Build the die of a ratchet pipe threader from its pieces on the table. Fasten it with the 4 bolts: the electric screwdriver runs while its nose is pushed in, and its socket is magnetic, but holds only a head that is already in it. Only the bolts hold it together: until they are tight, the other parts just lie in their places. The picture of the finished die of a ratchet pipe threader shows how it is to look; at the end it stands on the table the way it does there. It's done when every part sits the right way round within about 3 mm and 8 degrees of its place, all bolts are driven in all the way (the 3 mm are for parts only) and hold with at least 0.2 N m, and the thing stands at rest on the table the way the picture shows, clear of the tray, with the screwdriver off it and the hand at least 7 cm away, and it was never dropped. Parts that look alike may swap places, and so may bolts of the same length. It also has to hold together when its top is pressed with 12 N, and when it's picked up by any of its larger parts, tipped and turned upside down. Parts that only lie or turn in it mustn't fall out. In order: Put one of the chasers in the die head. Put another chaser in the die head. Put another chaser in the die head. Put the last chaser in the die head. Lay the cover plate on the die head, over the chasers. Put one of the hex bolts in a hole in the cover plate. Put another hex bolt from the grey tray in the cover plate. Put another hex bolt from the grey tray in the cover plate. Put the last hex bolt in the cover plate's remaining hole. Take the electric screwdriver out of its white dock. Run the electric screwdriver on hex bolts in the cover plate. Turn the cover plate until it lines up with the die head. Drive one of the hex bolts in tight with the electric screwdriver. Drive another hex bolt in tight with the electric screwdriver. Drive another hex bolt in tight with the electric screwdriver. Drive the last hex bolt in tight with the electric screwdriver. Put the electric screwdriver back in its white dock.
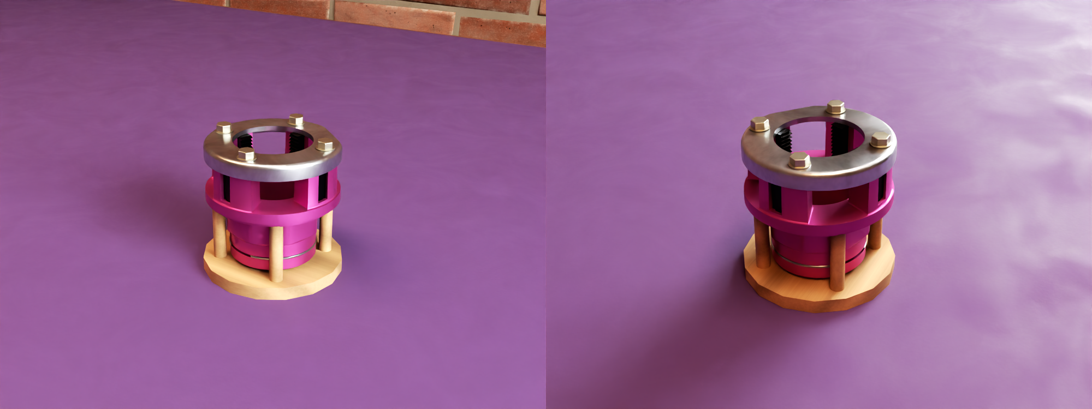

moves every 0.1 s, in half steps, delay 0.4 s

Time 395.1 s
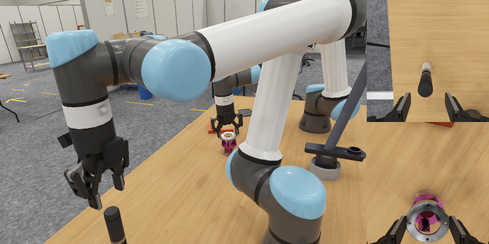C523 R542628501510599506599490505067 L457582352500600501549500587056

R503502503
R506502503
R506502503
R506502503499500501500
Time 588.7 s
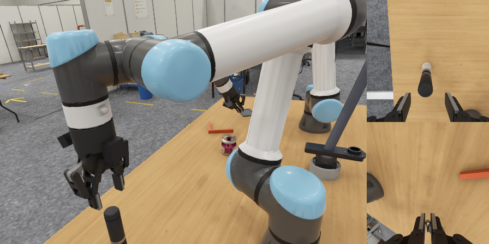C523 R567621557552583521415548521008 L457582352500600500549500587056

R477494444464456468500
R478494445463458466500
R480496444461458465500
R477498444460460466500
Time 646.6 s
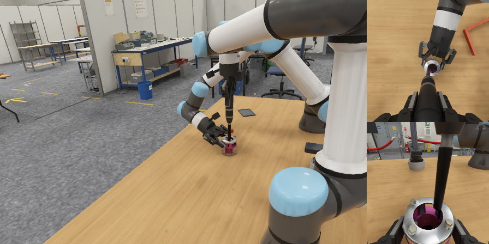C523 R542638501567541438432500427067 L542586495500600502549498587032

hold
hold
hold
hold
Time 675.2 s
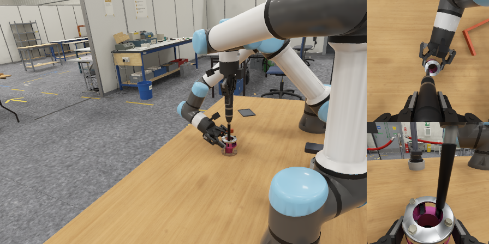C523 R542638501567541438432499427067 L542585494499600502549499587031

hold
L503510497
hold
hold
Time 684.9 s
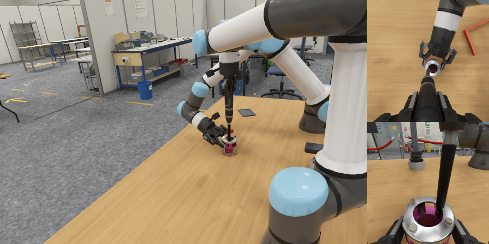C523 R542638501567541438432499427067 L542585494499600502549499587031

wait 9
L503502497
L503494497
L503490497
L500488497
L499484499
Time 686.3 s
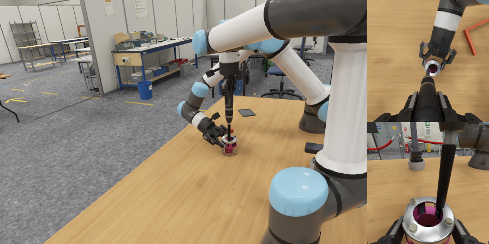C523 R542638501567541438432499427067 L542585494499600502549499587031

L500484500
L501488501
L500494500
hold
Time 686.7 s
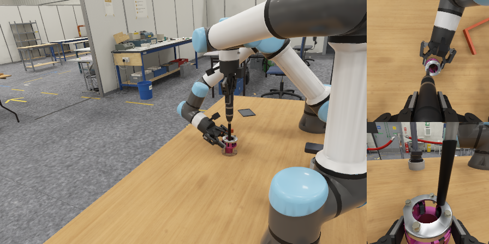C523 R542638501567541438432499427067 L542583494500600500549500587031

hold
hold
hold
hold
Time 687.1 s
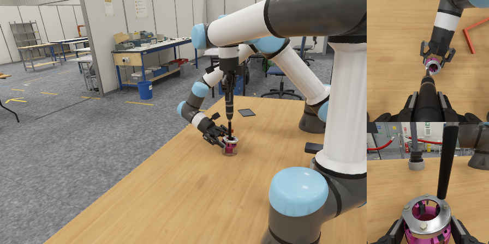C523 R542638501567541438432499427067 L542581494501600500549500587031

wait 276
L500492500
L500484500
L501472499
R500500500501500499518 L500462497
L489462486
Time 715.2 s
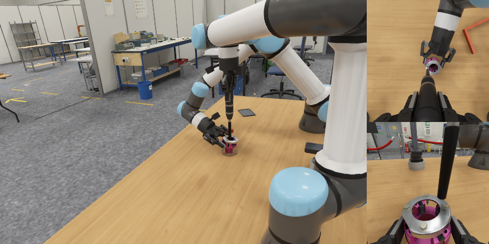C523 R542638501567541438432499427067 L542581494501600500549500587031

L469474472501500499500
L449494455506500497500
L434514444508500494500
L433526437511500494500
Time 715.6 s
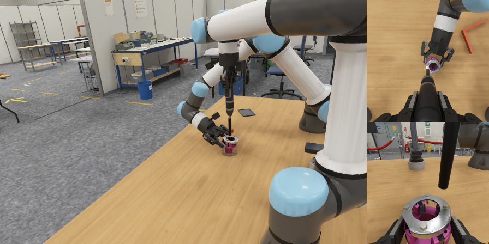C523 R542638501567541438432500427085 L542575493500600500549499587031

R499498501 L436532434511500494500
R490492510 L434534433511500494500
R478484523 L434536436510500496500
R471480527 L436538437510500496500
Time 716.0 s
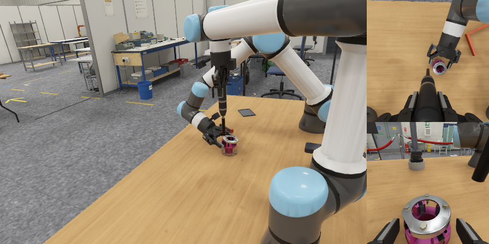C523 R542638501567541438432500427085 L530575483504600506549493587031

R469480529 L437538438511500494500
R471482527 L443536444508500494500
R472484529499498501500 L449532450507500496500
R473478527497494511500 L457526455506500497500
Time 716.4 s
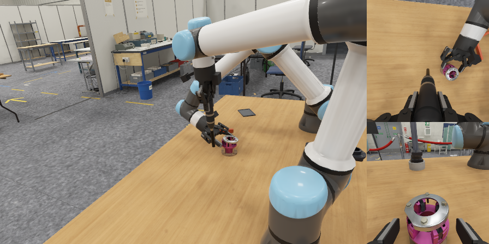C523 R539635504567541438432500427085 L516584468509598515549483586031

R479470521493490524500 L464520462
R490470507489482540500 L471514472
R503476497486474551500 L477508480
R507482490488470555500 L487504490
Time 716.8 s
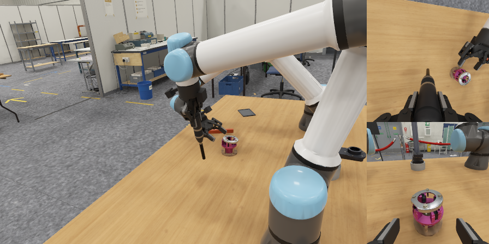C523 R533631510567542439433499426085 L503592456513597522548474584031

R508486491489468557500 L496500496
R511488491491464555500
R513488490493462552500
R514490489495460551500
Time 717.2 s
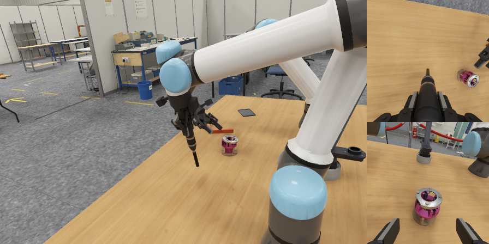C523 R531625512560557444450472418085 L498595450513596523548474584031

R514490489496460550500
R514490489498456548500
R514490489500454548500
R514492489503452545500
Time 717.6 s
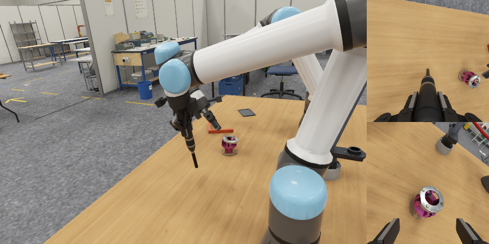C523 R533623509547575454490453412085 L498595450513597523548474584031

R514492489506452542500
R513492490507450541500
R514492489510448541500
R514492489514448537500
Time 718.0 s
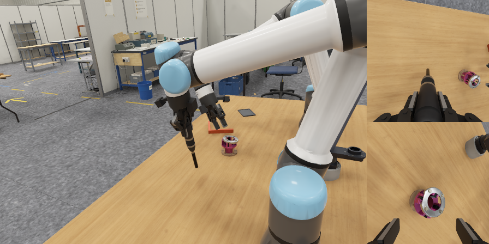C523 R536621507531589466537456418085 L498595450513597523548474584031

R513494490516448532500
R514496489517446531500
R518502487520446531500
R518512487521450527500
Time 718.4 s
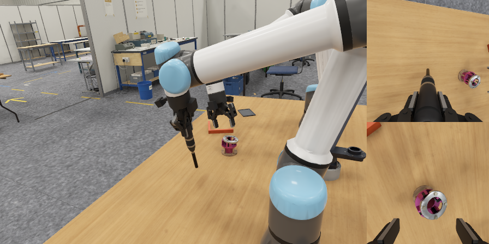C523 R539619505513597481576478439085 L498595450513597523548474584031

R517522486520454522500
R510528487514472514500
R506528491506492506500
R501518496
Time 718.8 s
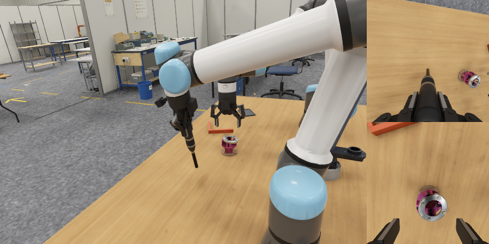C523 R543619502495600496597504475085 L498595450513597523548474584031

hold
R500500500
hold
hold
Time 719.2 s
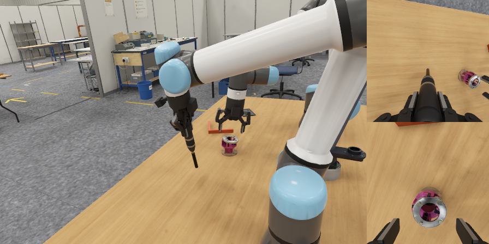C523 R545625500486599503599514492085 L498595450513597523548474584031

hold
hold
hold
hold
L500498500501500499500
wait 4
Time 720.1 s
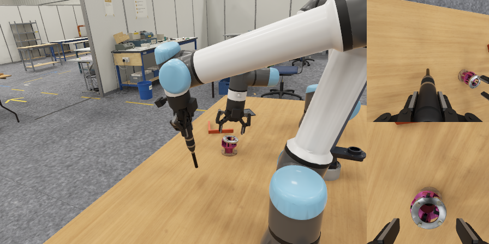C523 R545625500486599502599514492085 L498595450513596523548474584031

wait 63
R500502500500500500496
R500510500
R500520500
R499524501
R499524501
R500520500
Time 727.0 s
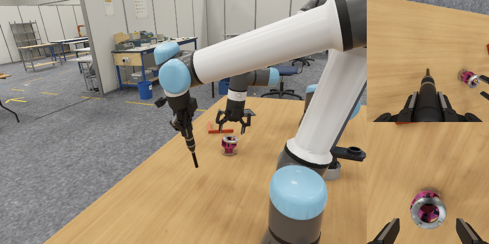C523 R545625500486599502599514492081 L498595450514596523548473584031

R500516500
R500508500
R500502500
hold
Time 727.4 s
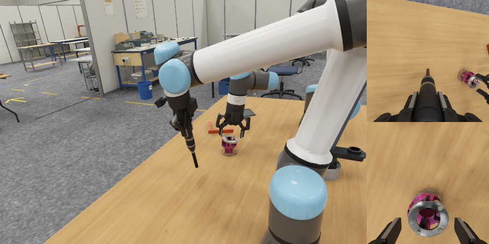C523 R545630500486599502599514492081 L498595450514596523548473584031

R500500500500500500484
hold
hold
R500500500500500500495
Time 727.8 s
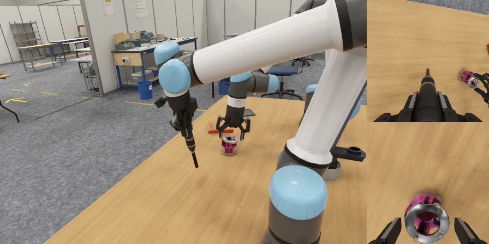C523 R544632500486599502599514492081 L498595450514596523548473584031

hold
hold
hold
hold
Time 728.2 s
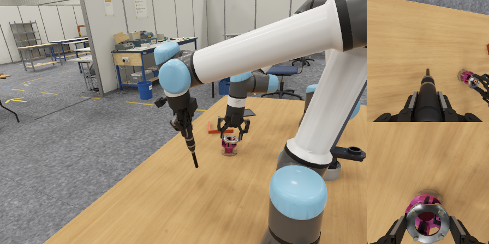C523 R544632500486599502599514492067 L498595450514596523548473584031

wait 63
R500498500
R499494501
R499490501500502497500
R500488500499502493500
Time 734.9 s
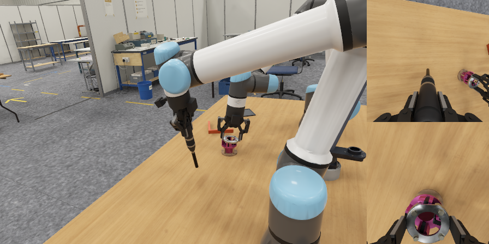C523 R545632500486599502599514492067 L498595450514596523548473584031

R500486500497500489500
R499484501498502487500
R499486501497504489500
R497490500498508490500
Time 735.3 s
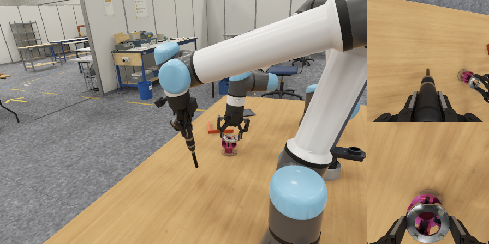C523 R544630500489599502599511491067 L498595450514596523548473584031

R496492501500518494500
R497494503500528497500
R497498503500532500500
R496500501500534500500
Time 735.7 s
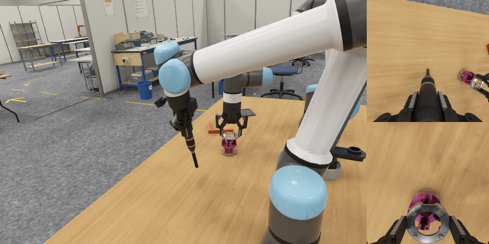C523 R544627500497600501599503488067 L498595450514596523548473584031

R496500501500536500500
R496500501500536500500
R497500500500534500500
R499500499500532500500
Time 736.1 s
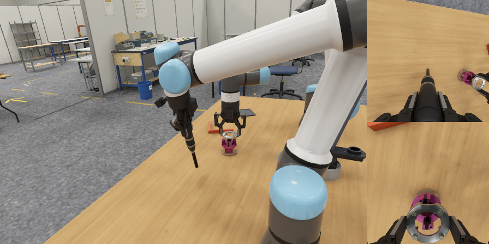C523 R543627501499600501594502465067 L498595450514596523548473584031

R499502499500526500500
R500502500500522500500
R500502500500516500500
R500504500500508500500
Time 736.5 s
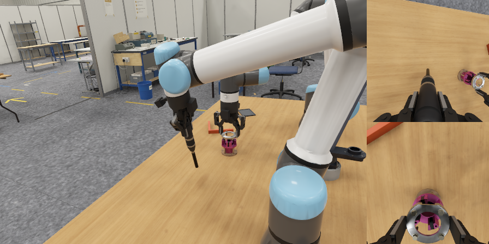C523 R543627501499600502581502441067 L498595450514596523548473584031

R500504500500504500500
hold
hold
hold
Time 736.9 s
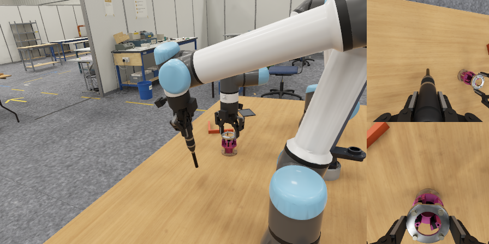C523 R543627501499600502573502432067 L498595450514596523548473584031

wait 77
R500502500
R500504500
hold
R501502501
R500502500
